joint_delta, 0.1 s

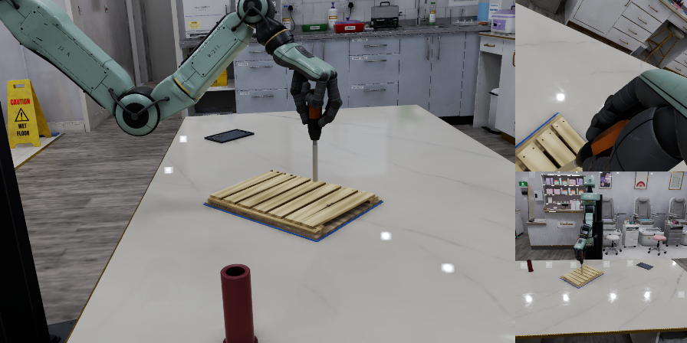R joints -12 36 98 -17 -99 19, 736 95 198, 0 -1 -100, 96 -27 0, 19, tips 20 36 148, 32 71 150, 10 76 150, -13 52 68. Torso joints 571. Base. Camera 870 -999 445, -23 92 -32, 97 22 -5

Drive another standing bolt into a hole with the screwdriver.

R539515471522527482485t504539484i496482493m497479490 B500500500
